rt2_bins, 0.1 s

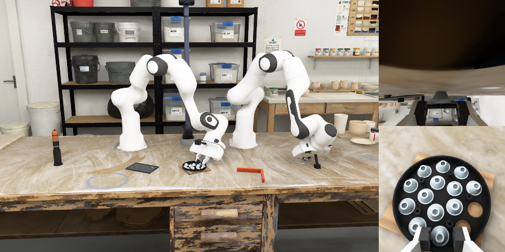R 407 45 27, 47 -50 -73, -73 -68 -1, 25. L 364 645 23, -67 -9 -73, 14 -99 0, 34. Camera 2013 -113 618, -97 6 -24, 6 100 0

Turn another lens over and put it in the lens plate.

0 128 128 128 128 128 128 174 128 128 128 128 128 128 160
